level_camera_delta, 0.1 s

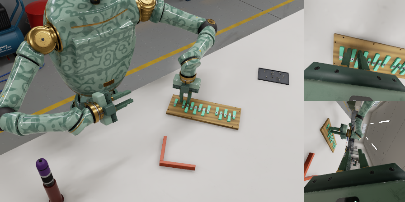R -81 726 800, 79 3 61, -22 -91 34, 24. L 152 916 990, 0 100 -1, 95 0 -31, 21. Base. Camera 1704, 0 68 73, 100 -1 0

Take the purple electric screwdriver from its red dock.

R496491467493500510536 L499485500 B500500500
